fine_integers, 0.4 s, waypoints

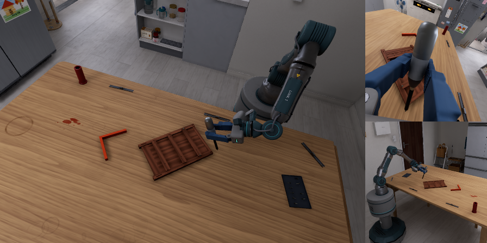R 560 -301 182, 2 -92 -39, -100 -4 2, 29. Base. Camera 1111 -303 887, -60 -13 -79, -32 94 9
56027,-30056,18236,15375,-14610,9896,2909,0,0,0

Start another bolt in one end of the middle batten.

54572,-45743,19796,13483,-12127,12508,0,-3,23,1
